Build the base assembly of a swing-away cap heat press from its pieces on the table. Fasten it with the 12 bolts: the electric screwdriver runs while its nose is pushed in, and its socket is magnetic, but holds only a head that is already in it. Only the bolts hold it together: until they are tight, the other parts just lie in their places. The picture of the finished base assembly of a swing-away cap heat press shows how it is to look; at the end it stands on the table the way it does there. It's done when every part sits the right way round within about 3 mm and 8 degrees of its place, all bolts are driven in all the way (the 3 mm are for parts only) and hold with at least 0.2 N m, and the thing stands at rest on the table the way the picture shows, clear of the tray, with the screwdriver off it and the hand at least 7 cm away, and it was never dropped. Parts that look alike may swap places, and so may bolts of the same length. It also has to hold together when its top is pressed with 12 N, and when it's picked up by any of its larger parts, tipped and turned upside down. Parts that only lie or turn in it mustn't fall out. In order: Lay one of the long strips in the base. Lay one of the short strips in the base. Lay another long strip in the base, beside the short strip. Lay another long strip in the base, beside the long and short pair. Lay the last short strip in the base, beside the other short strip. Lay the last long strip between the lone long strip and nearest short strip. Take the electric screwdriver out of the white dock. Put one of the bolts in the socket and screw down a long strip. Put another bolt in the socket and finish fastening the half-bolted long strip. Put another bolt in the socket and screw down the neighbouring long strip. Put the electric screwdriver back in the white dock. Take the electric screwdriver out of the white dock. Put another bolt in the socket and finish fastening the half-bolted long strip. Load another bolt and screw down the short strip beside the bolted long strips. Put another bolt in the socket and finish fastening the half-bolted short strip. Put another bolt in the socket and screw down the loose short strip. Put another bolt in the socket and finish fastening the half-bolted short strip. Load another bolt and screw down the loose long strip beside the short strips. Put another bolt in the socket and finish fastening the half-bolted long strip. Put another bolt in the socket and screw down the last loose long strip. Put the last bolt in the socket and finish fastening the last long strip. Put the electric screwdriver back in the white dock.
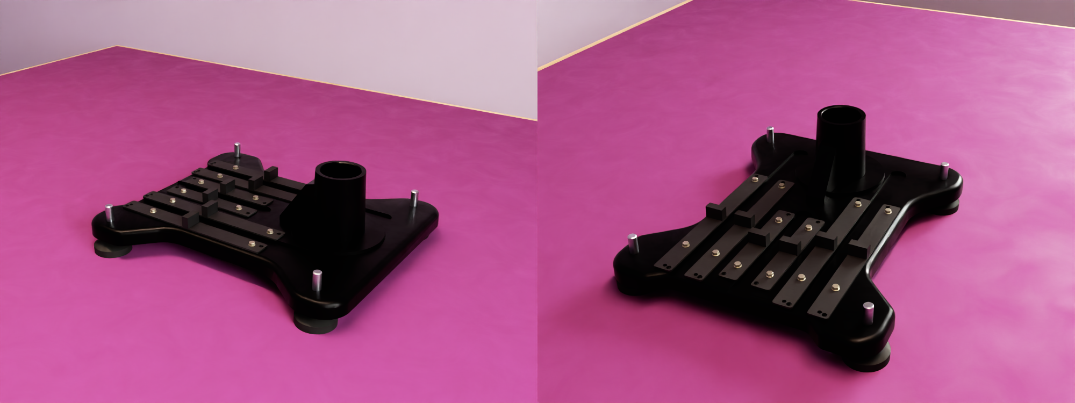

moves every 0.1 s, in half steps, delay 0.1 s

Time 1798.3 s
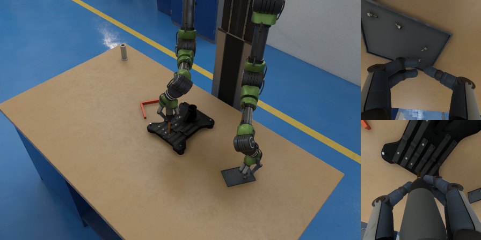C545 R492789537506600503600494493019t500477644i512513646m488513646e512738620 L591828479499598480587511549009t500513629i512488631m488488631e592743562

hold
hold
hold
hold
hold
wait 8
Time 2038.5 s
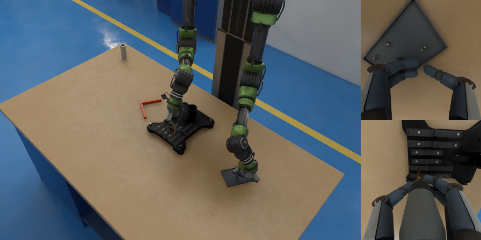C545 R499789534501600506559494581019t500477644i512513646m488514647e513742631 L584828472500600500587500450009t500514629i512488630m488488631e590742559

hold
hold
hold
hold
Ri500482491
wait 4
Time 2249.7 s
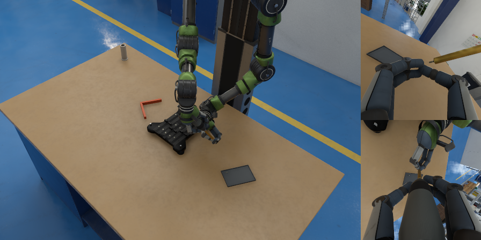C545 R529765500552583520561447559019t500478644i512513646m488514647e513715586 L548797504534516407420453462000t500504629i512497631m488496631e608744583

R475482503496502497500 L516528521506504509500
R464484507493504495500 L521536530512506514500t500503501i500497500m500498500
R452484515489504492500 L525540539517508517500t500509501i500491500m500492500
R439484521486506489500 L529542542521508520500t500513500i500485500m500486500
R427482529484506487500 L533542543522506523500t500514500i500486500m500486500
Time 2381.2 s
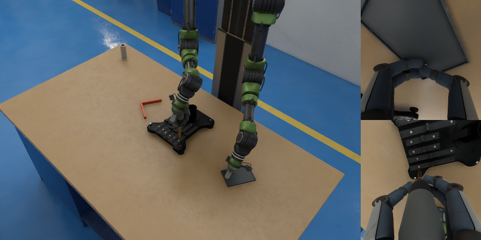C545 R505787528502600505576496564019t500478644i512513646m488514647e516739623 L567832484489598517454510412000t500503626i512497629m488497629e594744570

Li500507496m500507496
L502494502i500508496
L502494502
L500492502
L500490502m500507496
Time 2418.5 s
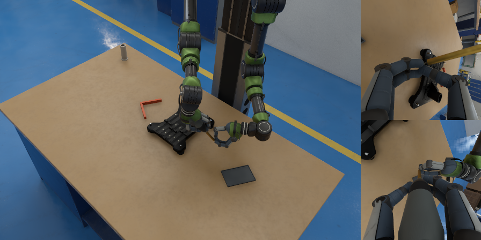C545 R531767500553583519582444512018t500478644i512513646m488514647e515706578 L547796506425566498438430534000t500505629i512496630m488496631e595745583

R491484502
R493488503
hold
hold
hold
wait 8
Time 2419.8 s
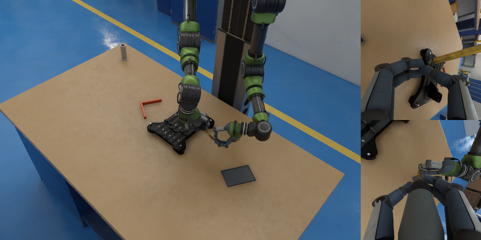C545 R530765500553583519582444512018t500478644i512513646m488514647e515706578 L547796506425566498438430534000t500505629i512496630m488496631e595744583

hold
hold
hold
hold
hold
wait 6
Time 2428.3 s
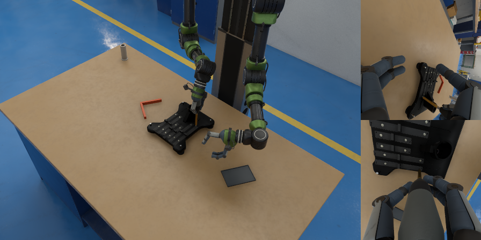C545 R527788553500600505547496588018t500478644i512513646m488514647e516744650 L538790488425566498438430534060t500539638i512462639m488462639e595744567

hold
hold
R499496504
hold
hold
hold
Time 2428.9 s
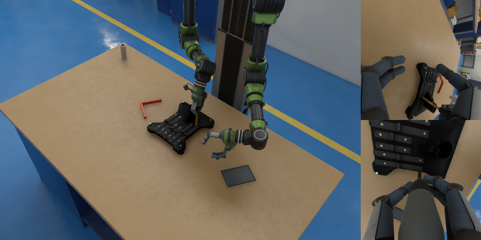C545 R527789554500600504547496588018t500478644i512513646m488514647e516744650 L538790488425566498438430534060t500539638i512462639m488462639e595744566

hold
hold
hold
hold
hold
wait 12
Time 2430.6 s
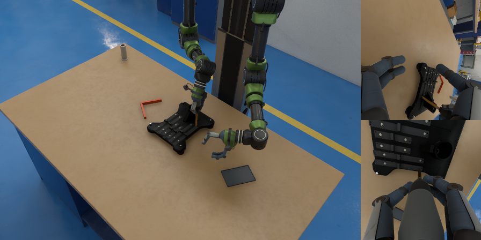C545 R527789554500600504547496588018t500478644i512513646m488514647e516744650 L538790488425566498438430534060t500539638i512462639m488462639e595744566

hold
hold
hold
hold
hold
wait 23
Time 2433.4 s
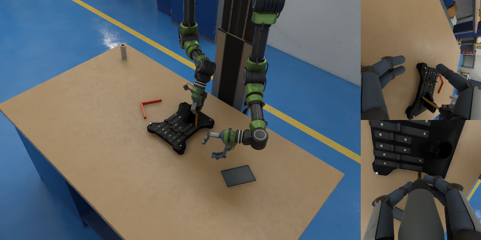C545 R527789554500600504547496588018t500478644i512513646m488514647e516744650 L538790488425566498438430534060t500539638i512462639m488462639e595744566

hold
hold
hold
hold
hold
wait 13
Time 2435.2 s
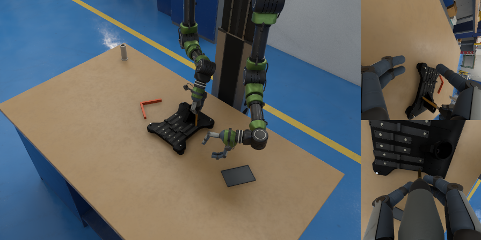C545 R527789554500600504547496588018t500478644i512513646m488514647e516744650 L538790488425566498438430534060t500539638i512462639m488462639e595744566

hold
hold
hold
hold
hold
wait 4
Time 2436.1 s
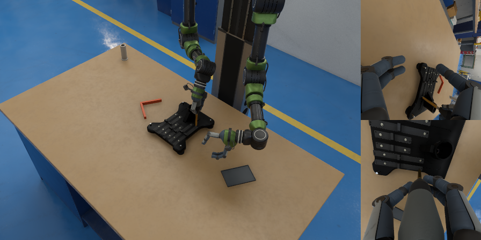C545 R527789554500600504547496588018t500478644i512513646m488514647e516744650 L538790488425566498438430534060t500539638i512462639m488462639e595744566

hold
hold
hold
hold
hold
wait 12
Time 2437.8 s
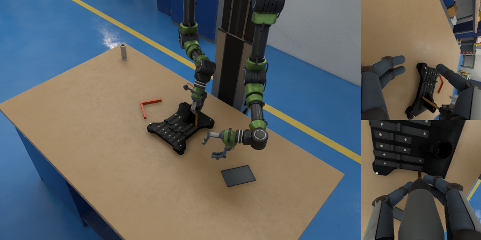C545 R527789554500600504547496588018t500478644i512513646m488514647e516744650 L538790488425566498438430534060t500539638i512462639m488462639e595744566

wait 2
R500498502
R497502504
R495506505
R495508505
R497506504
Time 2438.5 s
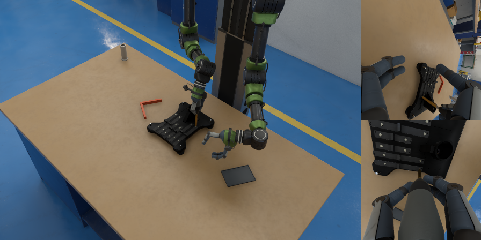C545 R526790554500600504547496588018t500478644i512513646m488514647e516744650 L538790488425566498438430534060t500539638i512462639m488462639e595744566

R499504504
R500502502
R500502502
R500502502
R501504504
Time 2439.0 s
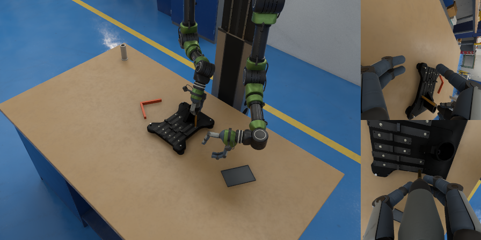C545 R526791554500600505547496588018t500478644i512513646m488514647e516745651 L538790488425566498438430534060t500539638i512462639m488462639e595744566

R501504504
R501504504
R500504502
R500504502
R500502502
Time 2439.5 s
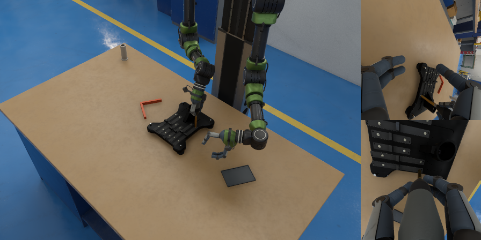C545 R526793554500600504547496588018t500478644i512513646m488514647e516745651 L538790488425566498438430534060t500539638i512462639m488462639e595744566

R500502502
R499496504
hold
hold
hold
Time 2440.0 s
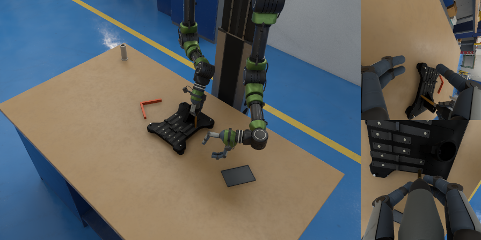C545 R526793554500600504547496588018t500478644i512513646m488514647e516745651 L538790488425566498438430534060t500539638i512462639m488462639e595744566

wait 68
Rt500523489
hold
hold
hold
hold
hold
hold
hold
hold
hold
hold
hold
hold
hold
hold
hold
hold
R500500502
R500506502
R500512502
R501514504t500523490
R499514504
hold
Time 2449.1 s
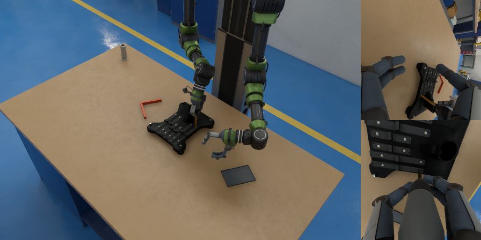C545 R526794554500600504547496588018t500478644i512513646m488514647e516744651 L538790488425566498438430534060t500539638i512462639m488462639e595744566

R499512504
hold
R501514504
Ri500483492
hold
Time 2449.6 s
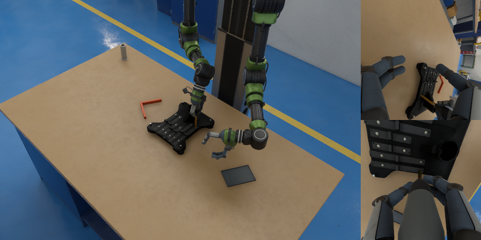C545 R526794554500600504547497588018t500479644i512513646m488514647e516744651 L538790488425566498438430534060t500539638i512462639m488462639e595744566

R499514504
hold
R499516504
hold
R499514506t500522491m500479490
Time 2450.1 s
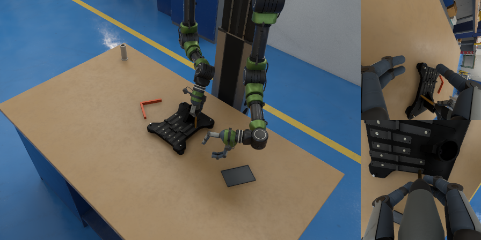C545 R526795554500600504547496588018t500479644i512513646m488514647e516744651 L538790488425566498438430534060t500539638i512462639m488462639e595744566

hold
hold
R499514504
hold
R501516504
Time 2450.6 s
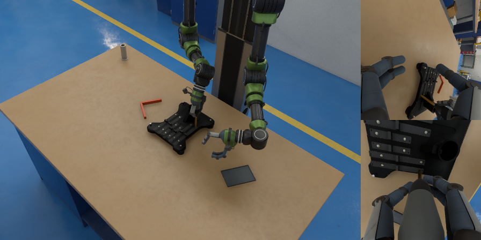C545 R526795554500600504547496588018t500479644i512513646m488514647e516745651 L538790488425566498438430534060t500539638i512462639m488462639e595744566

hold
hold
R499514506
hold
hold
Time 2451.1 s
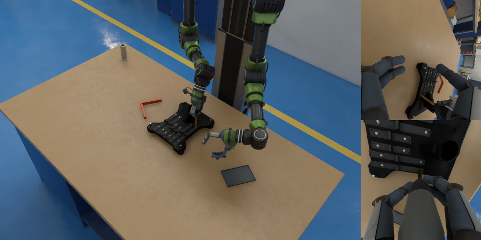C545 R526795554499600504547496588018t500478644i512513646m488514647e516744651 L538790488425566498438430534060t500539638i512462639m488462639e595744566

R499516504
hold
hold
hold
hold
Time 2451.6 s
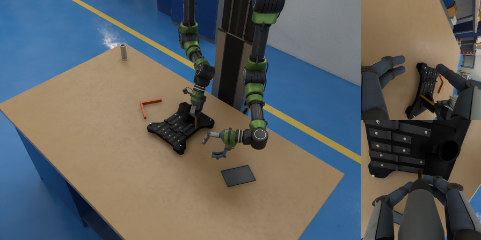C545 R526795554500600504547496588018t500479644i512513646m488514647e516744651 L538790488425566498438430534060t500539638i512462639m488462639e595744566

hold
hold
hold
hold
R499516506
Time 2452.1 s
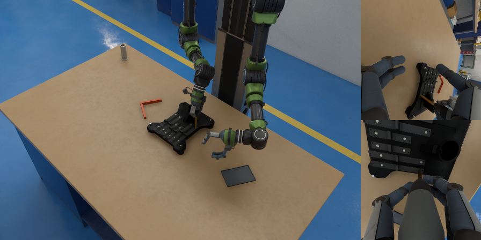C545 R526795554500600504547496588018t500479644i512513646m488514647e516744651 L538790488425566498438430534060t500539638i512462639m488462639e595744566

hold
hold
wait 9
R501512504
R501508504
R499502504
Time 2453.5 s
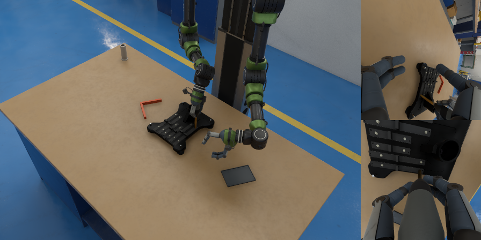C545 R526795554500600504547497588018t500478644i512513646m488514647e516745651 L538790488425566498438430534060t500539638i512462639m488462639e595744566

R499496504
R499486506
R501480504
R504472503
R509462498
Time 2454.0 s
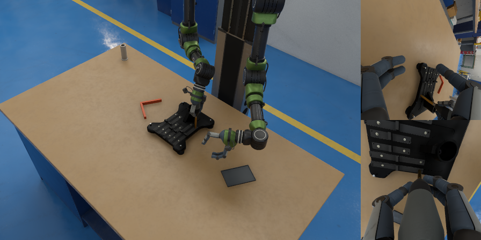C545 R526794554500600504547496588018t500478644i512513646m488514647e516745651 L538790488425566498438430534060t500539638i512462639m488462639e595744566

R511464496
R511470496
R507480497
hold
hold
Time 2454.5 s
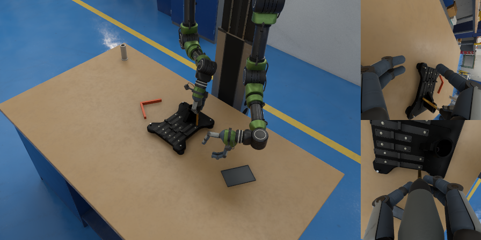C545 R528787553500600504547496588018t500478644i512513646m488514647e516744649 L538790488425566498438430534060t500539638i512462639m488462639e595744566

hold
hold
hold
hold
hold
hold
hold
hold
hold
hold
hold
hold
hold
hold
hold
hold
hold
hold
hold
hold
hold
hold
Rt500523490
hold
hold
hold
hold
hold
hold
hold
hold
hold
hold
hold
hold
hold
hold
hold
hold
hold
hold
hold
hold
hold
hold
Rm500479491
hold
hold
hold
hold
hold
hold
hold
hold
hold
hold
hold
hold
hold
hold
hold
hold
hold
hold
hold
hold
Ri500484493
hold
hold
hold
hold
hold
hold
hold
hold
hold
hold
hold
hold
hold
hold
hold
hold
hold
hold
hold
hold
hold
hold
hold
hold
hold
hold
hold
hold
hold
hold
hold
hold
hold
hold
hold
hold
hold
hold
hold
hold
hold
hold
hold
hold
hold
hold
hold
hold
hold
hold
Rm500479490
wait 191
R495482503
R489464504500502500500
R461454511496508499500
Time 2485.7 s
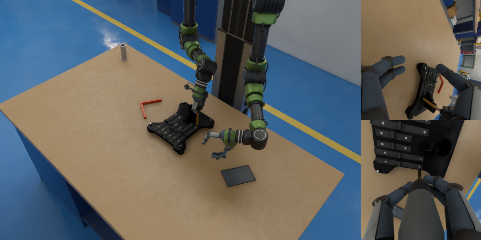C545 R528787553500600505547496588018t500478644i512513646m488514647e516744649 L538790488425566498438430534060t500539638i512462639m488462639e595744566

R427458519494516497500
R397470527491524496500
R383478535491528496500
R380486544489530496500
R382488553488530498500
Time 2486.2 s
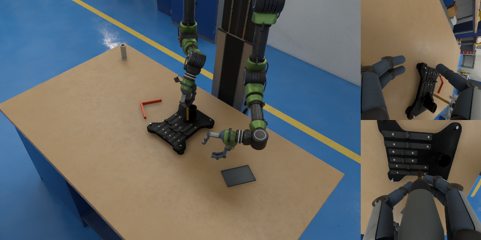C545 R512779556502600500558499582018t500478644i512513646m488514647e515745654 L538790488425566498438430534060t500539638i512462639m488462639e595744566

R387488560488530498500
R390488565490532500500
R395488572490534500500
R398488578492534500500
R404488586492536500500
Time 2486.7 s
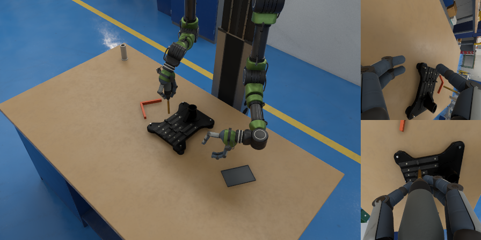C545 R487777569504599490576503565018t500478644i512513646m488514647e518744667 L538790488425566498438430534060t500539638i512462639m488462639e595744566

R409488591494536501500
R419490594498538500500
R424492598504538499500
R431496597511538498500
R438502592515536495500
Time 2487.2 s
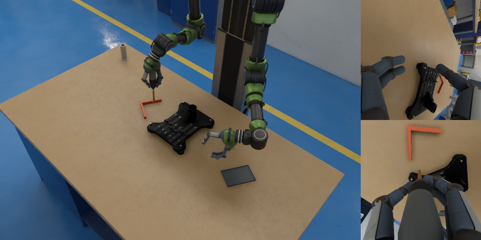C545 R467775588502599486591504542018t500478644i512513646m488514647e527742674 L538790488425566498438430534060t500539638i512462639m488462639e595744566

R445506587520534492500
R448508582523534488500
R446506579523534488500
R442502583520534490500
R438498590518536493500
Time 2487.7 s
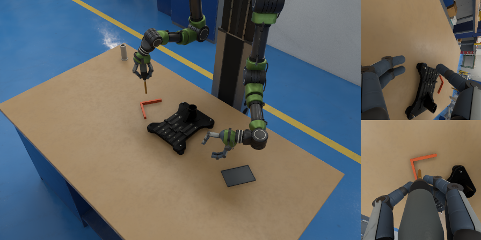C545 R454776607507600498598493516018t500478644i512513646m488514647e529743668 L538790488425566498438430534060t500539638i512462639m488462639e595744566

R434498599513538494500
R433496605511538498500
R434496612508538500500
R437496614508536501500i500485493
R441496617508536501500
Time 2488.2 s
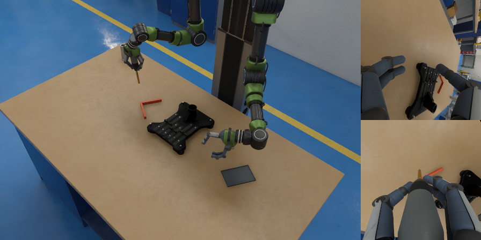C545 R440777629512599504599488487018t500478644i512513646m488514647e525744660 L538790488425566498438430534060t500539638i512462639m488462639e595744566

R447496618507536503500
R451494619506536503500
R453496619506536503500
R451496619506536501500
R449494619504534501500
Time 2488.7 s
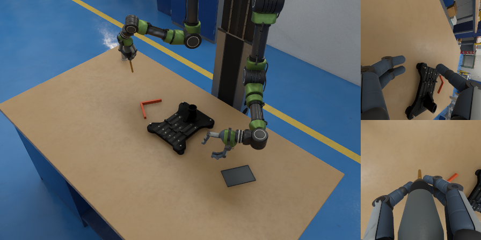C545 R428776654513599504591490460018t500478644i512513646m488514647e519744655 L538790488425566498438430534060t500539638i512462639m488462639e595744566

R445492618504534503500
R445490618501532504500
R445490618501532504500
R447486618501530506500
R449486619501528506500
